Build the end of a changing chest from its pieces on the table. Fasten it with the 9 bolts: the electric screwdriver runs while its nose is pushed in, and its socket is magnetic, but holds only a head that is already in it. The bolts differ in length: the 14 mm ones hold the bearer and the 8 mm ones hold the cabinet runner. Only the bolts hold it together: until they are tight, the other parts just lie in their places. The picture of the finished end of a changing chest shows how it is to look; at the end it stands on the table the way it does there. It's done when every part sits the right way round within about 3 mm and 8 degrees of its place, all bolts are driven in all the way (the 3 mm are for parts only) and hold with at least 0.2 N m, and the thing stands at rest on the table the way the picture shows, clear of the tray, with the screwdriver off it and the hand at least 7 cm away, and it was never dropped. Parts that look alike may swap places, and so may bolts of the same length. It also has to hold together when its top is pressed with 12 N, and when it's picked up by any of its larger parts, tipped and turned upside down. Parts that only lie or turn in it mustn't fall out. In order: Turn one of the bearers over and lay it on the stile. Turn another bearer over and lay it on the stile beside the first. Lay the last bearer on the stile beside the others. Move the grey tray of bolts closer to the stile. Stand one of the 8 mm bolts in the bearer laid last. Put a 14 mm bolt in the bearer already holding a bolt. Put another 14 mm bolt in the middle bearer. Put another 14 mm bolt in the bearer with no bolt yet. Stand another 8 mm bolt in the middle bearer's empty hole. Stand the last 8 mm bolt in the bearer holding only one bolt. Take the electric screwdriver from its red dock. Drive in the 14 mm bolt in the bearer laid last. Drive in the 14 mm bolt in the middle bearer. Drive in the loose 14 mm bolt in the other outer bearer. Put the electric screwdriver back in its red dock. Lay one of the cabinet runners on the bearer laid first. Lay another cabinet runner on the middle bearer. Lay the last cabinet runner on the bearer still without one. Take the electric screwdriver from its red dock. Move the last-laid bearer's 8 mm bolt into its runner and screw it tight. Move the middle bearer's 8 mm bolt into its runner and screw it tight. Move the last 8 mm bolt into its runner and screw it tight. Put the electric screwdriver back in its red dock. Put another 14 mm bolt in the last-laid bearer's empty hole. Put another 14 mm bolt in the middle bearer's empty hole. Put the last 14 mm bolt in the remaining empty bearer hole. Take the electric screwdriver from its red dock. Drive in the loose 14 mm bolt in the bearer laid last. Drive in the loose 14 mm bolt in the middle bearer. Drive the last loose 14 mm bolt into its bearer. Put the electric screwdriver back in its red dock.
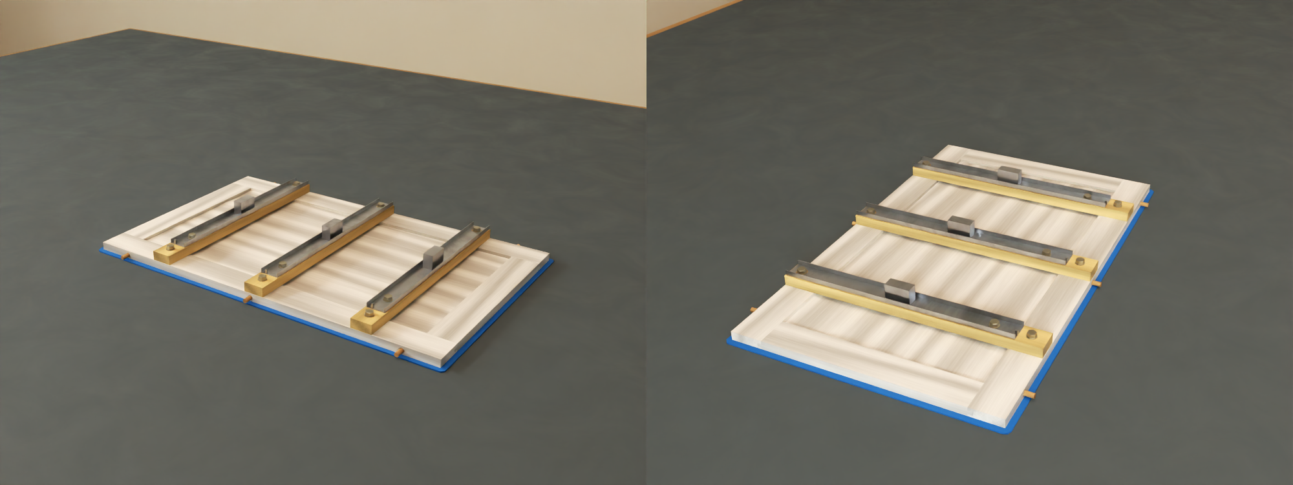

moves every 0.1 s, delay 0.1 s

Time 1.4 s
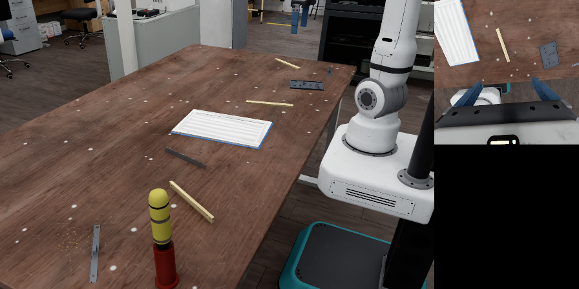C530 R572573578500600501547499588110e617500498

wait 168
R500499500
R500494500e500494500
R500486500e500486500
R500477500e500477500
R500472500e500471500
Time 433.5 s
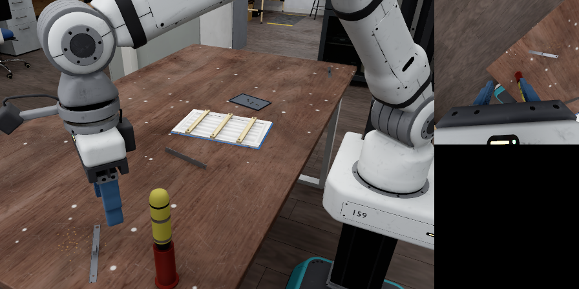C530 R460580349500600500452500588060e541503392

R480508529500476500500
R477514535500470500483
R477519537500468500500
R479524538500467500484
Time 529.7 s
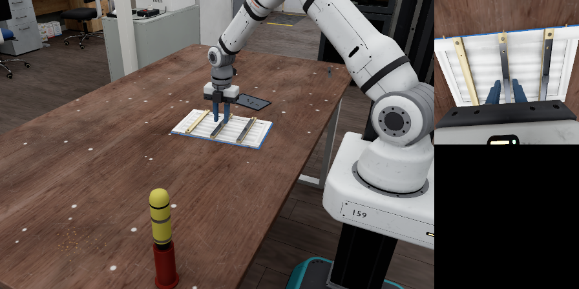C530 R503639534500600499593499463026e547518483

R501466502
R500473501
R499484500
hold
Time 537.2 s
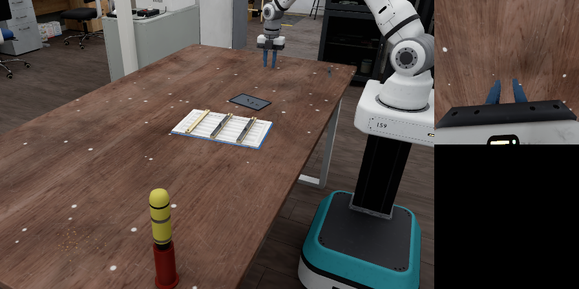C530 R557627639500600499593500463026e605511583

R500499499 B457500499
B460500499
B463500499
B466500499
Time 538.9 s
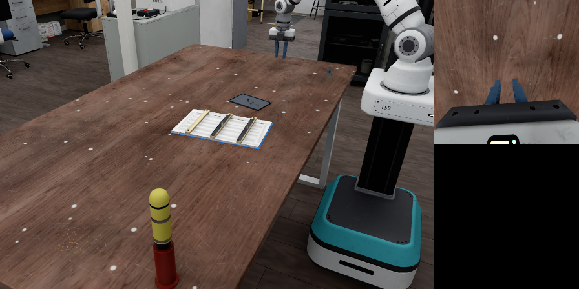C530 R575626673500600499593500463026e623511617

hold
hold
hold
hold
B500500500
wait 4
R502499500
R509496501500499500500
R520493502500498500505
R534493502500497500500
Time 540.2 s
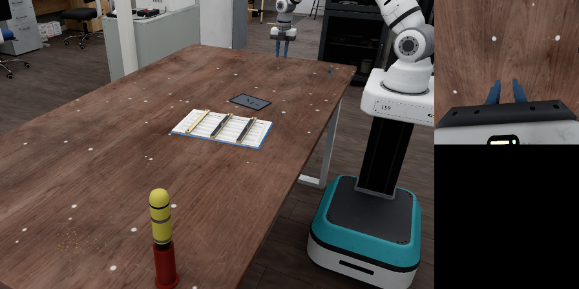C530 R577626673500600499593500464026e623510616

R543496502500496500500
R548498503500496500500
R550501504500496500500
R551504504500496500500
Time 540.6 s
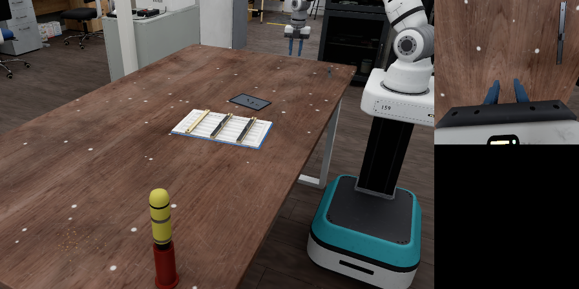C530 R595624674500600499595500469031e632505616

R552505504500497499503
R552505505500497499500
R551505506
R549507505500498500500
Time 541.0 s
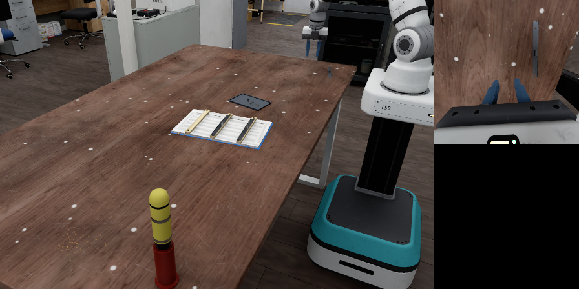C530 R616626676500600500596500474034e642501617

R546510504500498500500
R541512503
R533512503500499499500
R522512501
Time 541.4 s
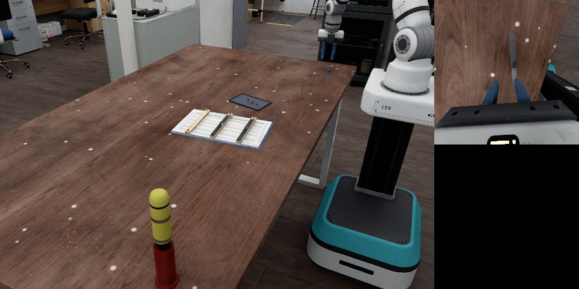C530 R634630678500600500597500475034e651501620

R512511500
hold
R501502500
hold
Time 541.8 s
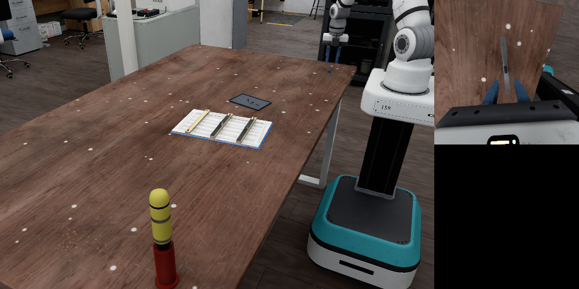C530 R638634678501600500597499476034e653502622

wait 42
R501502502500500500494
R501508506
R501514509500500500493
R500521509
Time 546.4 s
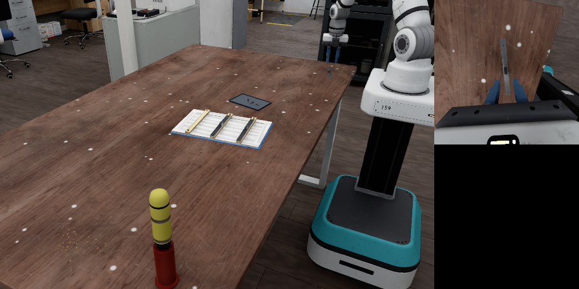C530 R639635679501600500597499476028e653503624

R500522507
R500520504
R500515502
R500510499
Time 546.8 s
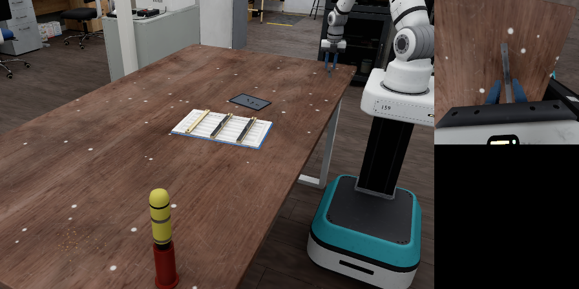C530 R639643682501600499597499476026e652509630

R500506499
hold
R500501500
hold
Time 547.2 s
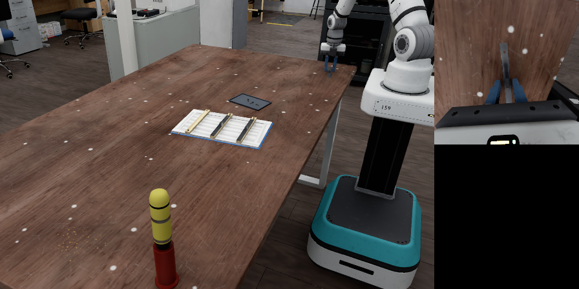C530 R639646682501600500597499476026e652511631

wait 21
R500499500500500500474
hold
hold
hold
hold
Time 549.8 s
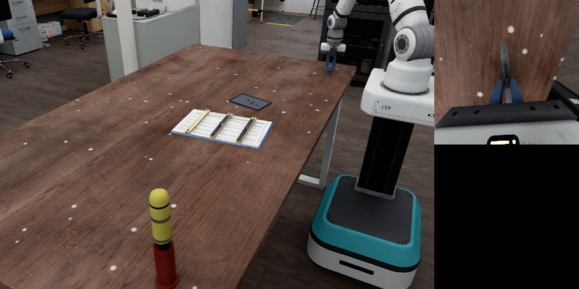C530 R639646682501600500597499476012e652511631

hold
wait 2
R499497498
R496490495
R488482488
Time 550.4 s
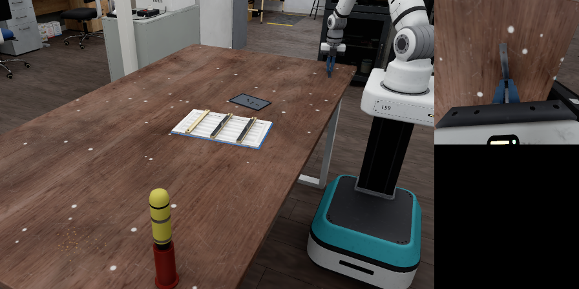C530 R639646682501600499597499476007e652511631

R476479478
R466481471
R462483467500499500500
R460486467
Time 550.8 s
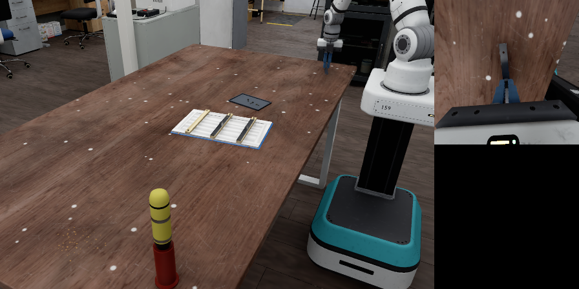C530 R630639674501600500597499476007e648504623

R459488466
R459491465499498500500
R460493463
R460494463500498500500
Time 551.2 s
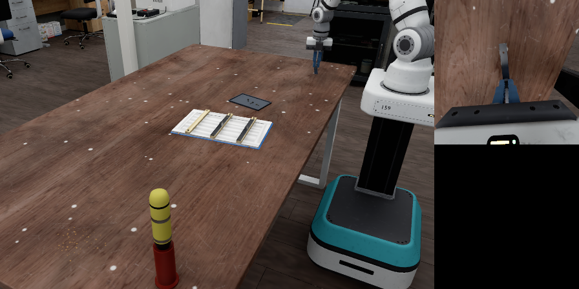C530 R614634660501600500597499478007e640499613

R459495463500498501500
R458495464500497501500
R458496464499497500500
R457497464499497500500
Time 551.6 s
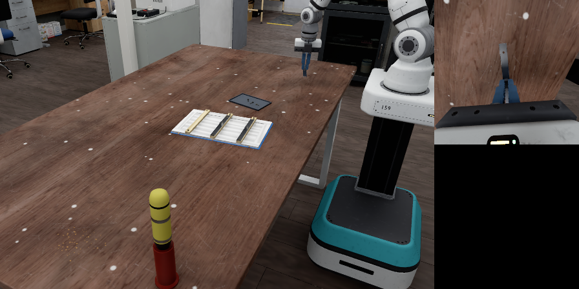C530 R597632645501600500598499481007e632497604

R457496464
R457496464500498501500
R459498464500498500500
R460500464500498500500
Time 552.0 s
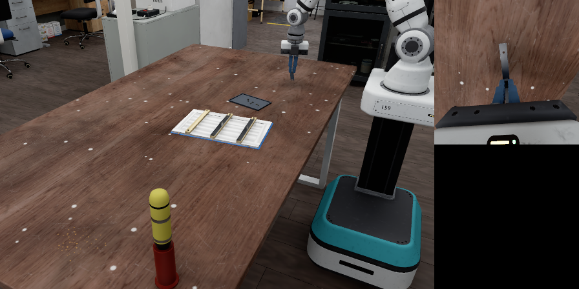C530 R579630630501600500599499484007e624498596

R461500464
R461499464
R461498464
R461498464
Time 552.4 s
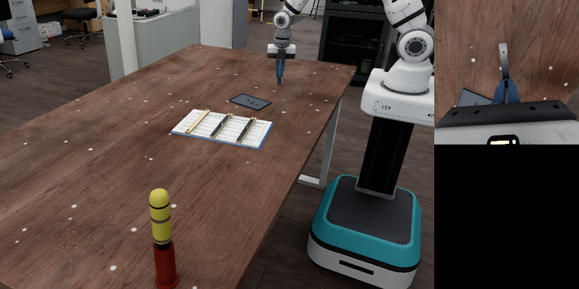C530 R563630615501600500599499486007e616500588

R462498464
R462499464
R460499464500501500500
R459500465
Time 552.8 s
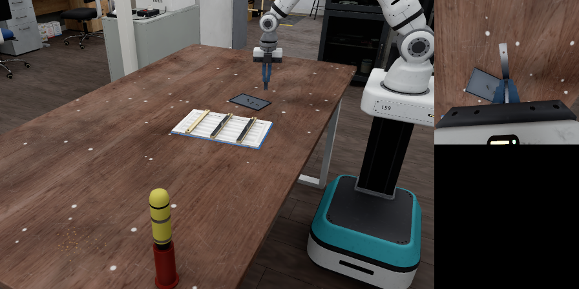C530 R548629601501600500599499486007e608503581

R459501465500502500500
R460503464500503501500
R461503464500503501500
R462502465500503501500
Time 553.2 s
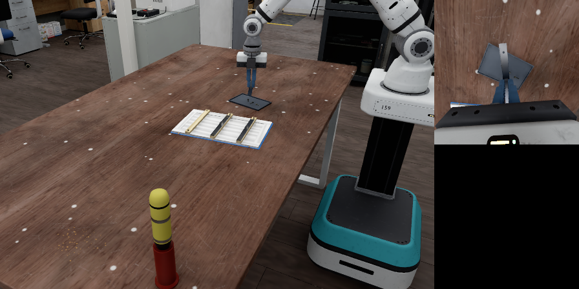C530 R531630586502600500598498483007e599510573

R461501465500504500500
R459502464500504500500
R457504463500504500500
R457505463500505501500
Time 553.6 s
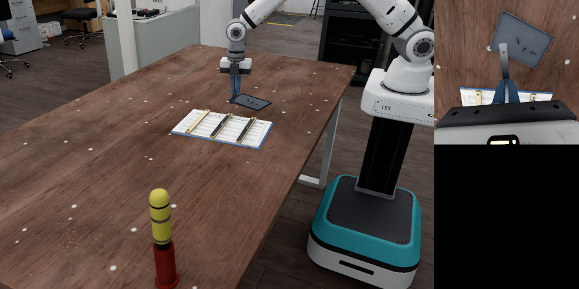C530 R515631571502600500597498478007e590519566

R457506463500505501500
R458508464500506501500
R458510465500506501500
R460511467499505501500
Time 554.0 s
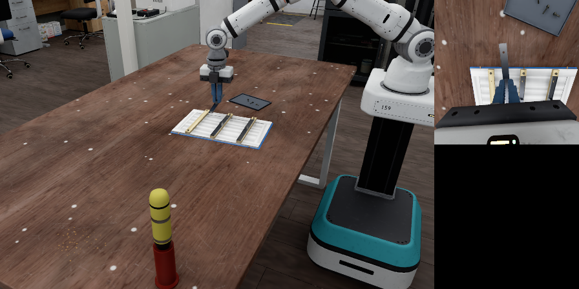C530 R497633556502600500596499471007e580534558

R465512471499505501500
R474513476500504501500
R484513485
R492510492500501501500
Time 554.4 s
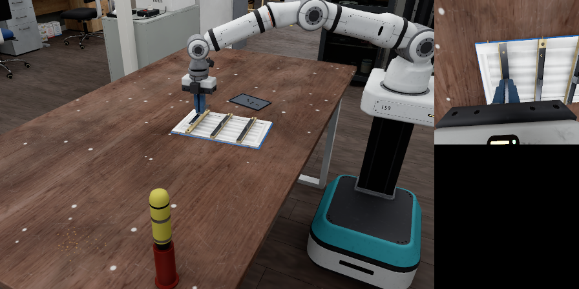C530 R483638544501600500593499464007e573556552

R497506498
hold
hold
hold
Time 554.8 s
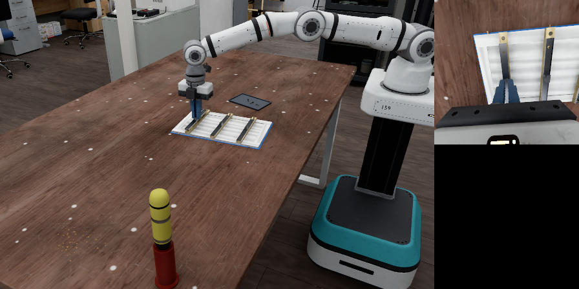C530 R481641542500600500593500463007e572562551

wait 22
R501500500
R502500501
R502501501
hold
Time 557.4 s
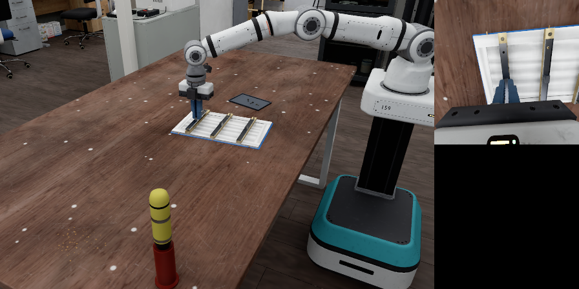C530 R482641542501600500593499463007e572561551

R500501500
hold
hold
R500501500
hold
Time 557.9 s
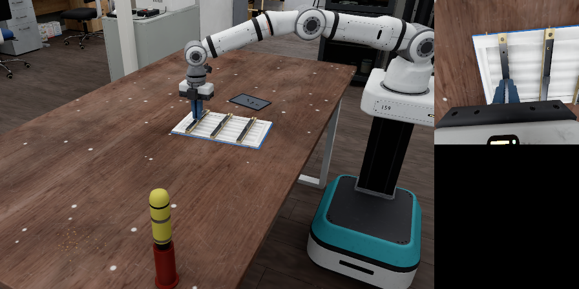C530 R482642542500600500593500463007e572561551

R500502501
R500502501
hold
R500501500
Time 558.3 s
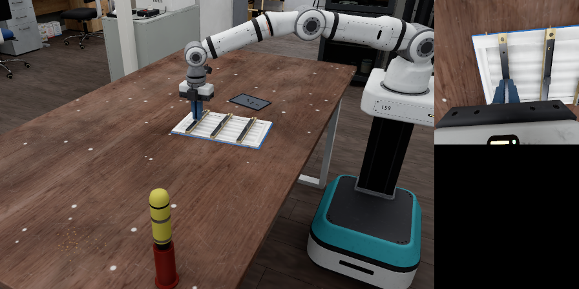C530 R482642543500600500593500463007e572561551

R500501500
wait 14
R500501500
hold
R501502500
hold
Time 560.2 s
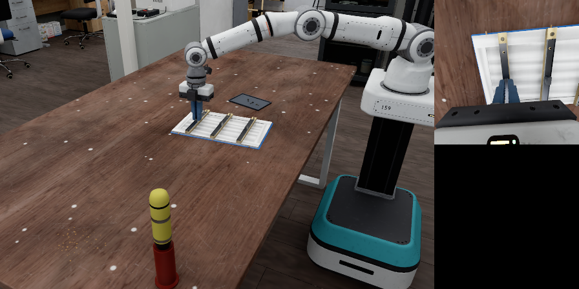C530 R481643543500600499593500463007e572561551

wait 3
R501502501
R500502500
hold
hold
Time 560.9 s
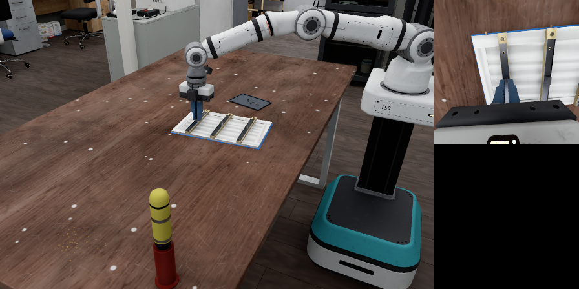C530 R482643543500600499593500463007e572561551

hold
hold
hold
hold
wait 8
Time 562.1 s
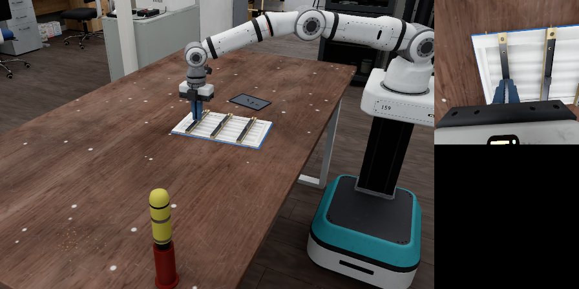C530 R482643542500600499593500463007e572561551

hold
R500502501
hold
R501501500
R501502500
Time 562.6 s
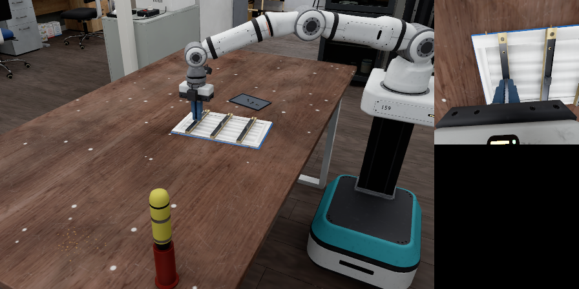C530 R482643543500600499593500463007e572561551

R500502500
R500502500500500500500
R500502501
hold
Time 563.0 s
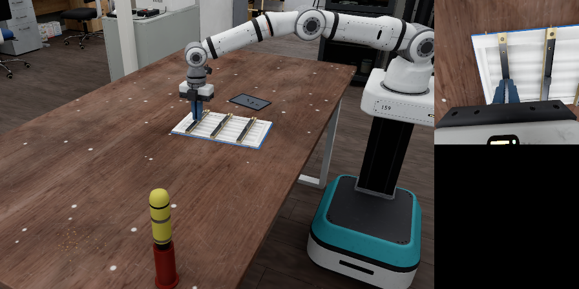C530 R482643542500600499593500463007e572561551

hold
R500501500
hold
hold
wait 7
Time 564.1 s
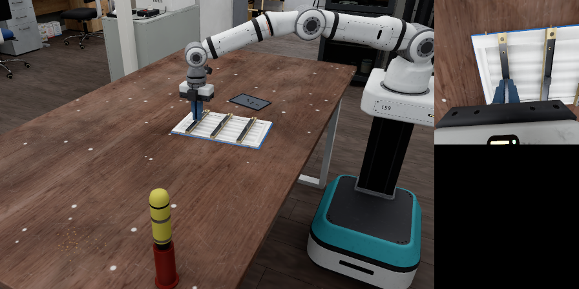C530 R482643543500600499593500463007e572561551

hold
hold
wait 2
R499501500
hold
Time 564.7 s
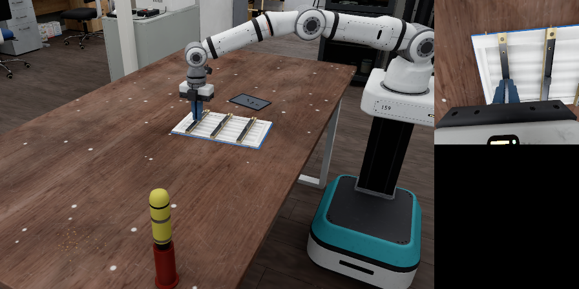C530 R482643543500600499593500463007e572561551

R500501500
R501501500
R501501499
R500501499
